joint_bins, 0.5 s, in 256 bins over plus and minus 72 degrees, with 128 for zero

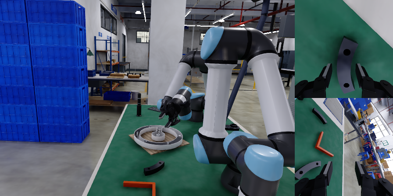R joints 53 34 105 209 83 118, 381 281 233, 46 82 -34, 58 1 81, 46. L joints -90 -2 143 141 90 -141, 197 748 38, 1 -1 -100, 78 63 0, 48. Camera 462 1150 542, 1 -97 -23, -100 -2 3

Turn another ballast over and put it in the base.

128 128 128 128 128 128 137 128 128 128 128 128 128 0
